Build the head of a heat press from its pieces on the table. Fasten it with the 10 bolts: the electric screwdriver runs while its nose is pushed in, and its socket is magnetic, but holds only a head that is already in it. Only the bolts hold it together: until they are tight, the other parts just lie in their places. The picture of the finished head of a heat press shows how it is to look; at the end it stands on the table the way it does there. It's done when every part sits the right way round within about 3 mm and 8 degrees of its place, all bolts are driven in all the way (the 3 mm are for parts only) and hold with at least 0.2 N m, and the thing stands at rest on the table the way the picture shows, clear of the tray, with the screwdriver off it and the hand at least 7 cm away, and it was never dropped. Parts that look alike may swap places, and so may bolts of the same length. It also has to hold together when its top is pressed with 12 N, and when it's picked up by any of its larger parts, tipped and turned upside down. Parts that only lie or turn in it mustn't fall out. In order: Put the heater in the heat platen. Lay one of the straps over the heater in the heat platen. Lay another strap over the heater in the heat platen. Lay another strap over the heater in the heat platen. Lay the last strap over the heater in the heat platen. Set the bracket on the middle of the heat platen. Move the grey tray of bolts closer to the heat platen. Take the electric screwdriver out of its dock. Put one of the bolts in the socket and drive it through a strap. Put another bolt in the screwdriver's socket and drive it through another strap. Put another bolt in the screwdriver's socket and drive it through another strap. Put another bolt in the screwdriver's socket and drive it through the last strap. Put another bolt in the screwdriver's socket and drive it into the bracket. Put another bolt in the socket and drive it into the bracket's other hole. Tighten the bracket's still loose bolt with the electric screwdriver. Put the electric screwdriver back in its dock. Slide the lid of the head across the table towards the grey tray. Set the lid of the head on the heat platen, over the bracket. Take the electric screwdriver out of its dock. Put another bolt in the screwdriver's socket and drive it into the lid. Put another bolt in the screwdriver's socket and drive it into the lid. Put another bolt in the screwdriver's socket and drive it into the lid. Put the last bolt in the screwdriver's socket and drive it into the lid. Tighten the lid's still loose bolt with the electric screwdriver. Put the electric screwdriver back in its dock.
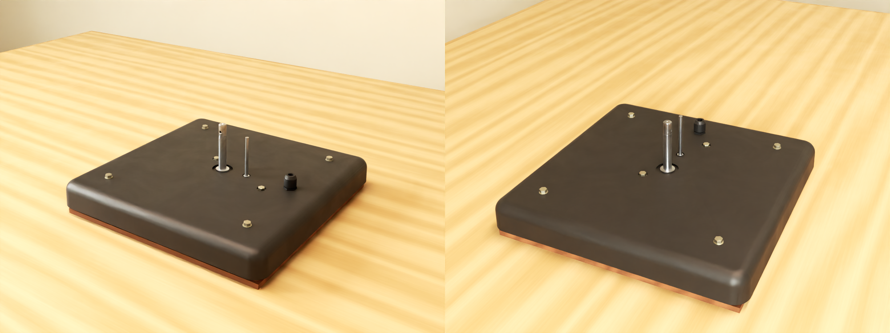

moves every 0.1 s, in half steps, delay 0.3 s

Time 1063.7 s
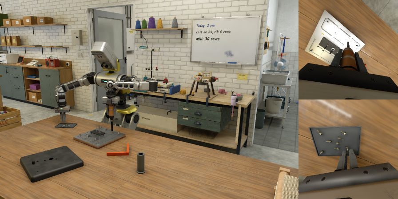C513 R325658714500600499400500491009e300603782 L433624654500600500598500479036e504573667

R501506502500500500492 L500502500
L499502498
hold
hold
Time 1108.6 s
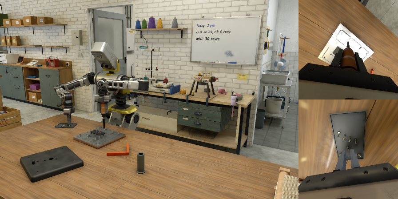C513 R340657704500600499496501600014e303601767 L417623667500600500598500479036e488571660

hold
hold
hold
hold
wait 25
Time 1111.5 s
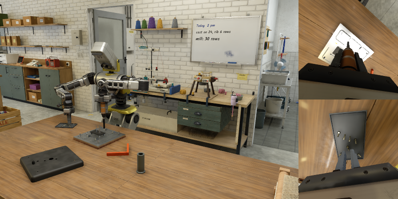C513 R340657704500600499496501600014e303601767 L417623667500600500598500479036e488571660

hold
hold
hold
hold
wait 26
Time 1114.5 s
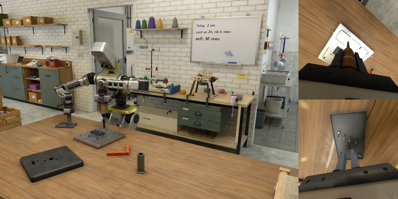C513 R340657704500600499496501600014e303601767 L417623667500600500598500479036e488571660

hold
hold
hold
hold
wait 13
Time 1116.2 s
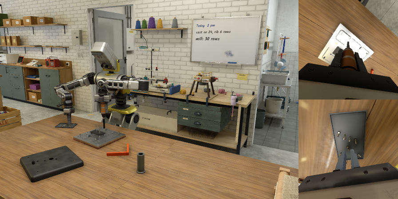C513 R340657704500600499496501600014e303601767 L417623667500600500598500479036e488571660

hold
hold
hold
hold
hold
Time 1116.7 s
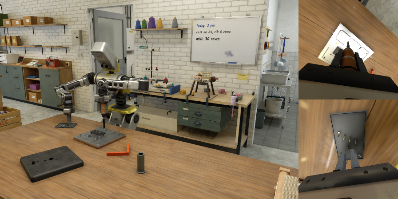C513 R340657704500600499496501600014e303601767 L417623667500600500598500479036e488571660

hold
hold
hold
hold
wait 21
